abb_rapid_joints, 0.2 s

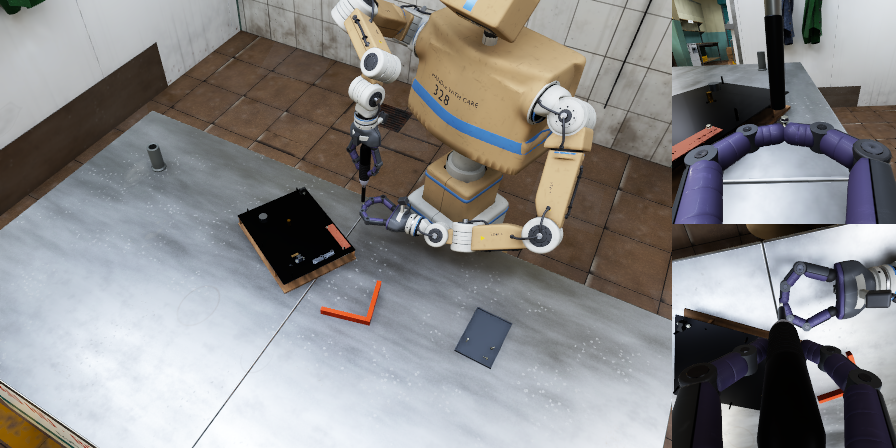R joints 126 -2 -112 82 -69 35 79, 404 -50 224, 2 4 -100, -12 99 4, 22, tips 0 -19 145, 0 20 146. L joints 36 26 -78 87 4 16 130, 402 -53 77, 34 -94 -2, -94 -34 0, 0, tips 0 7 130, 0 -5 131. Torso joints 448. Base. Camera 1184 755 1270, -43 -50 -75, -76 65 0
T_ROB_R: MoveAbsJ [125.5,-2.5,-111.7,82.5,-68.6,34.9,79.4], vmax, fine, tool0;
T_ROB_R: g_MoveTo 22.1;
T_ROB_R: Set_thumb [0.0,-19.2,145.4];
T_ROB_R: Set_index [0.0,19.5,146.3];
T_ROB_L: MoveAbsJ [36.0,25.9,-78.2,87.3,4.4,15.5,129.8], vmax, fine, tool0;
T_ROB_L: g_MoveTo 0.0;
T_ROB_L: Set_thumb [0.0,7.0,130.0];
T_ROB_L: Set_index [0.0,-5.4,130.8];
Set_torso [448.0];
Set_base [0.0,0.0,0.0];

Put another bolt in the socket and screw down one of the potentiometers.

T_ROB_R: MoveAbsJ [125.0,-1.8,-111.0,84.3,-68.5,33.7,80.6], vmax, fine, tool0;
T_ROB_R: g_MoveTo 7.5;
T_ROB_R: Set_thumb [0.0,9.7,130.6];
T_ROB_R: Set_index [0.0,-22.5,120.3];
T_ROB_L: Set_thumb [0.0,2.2,126.9];
T_ROB_L: Set_index [0.0,2.4,126.5];
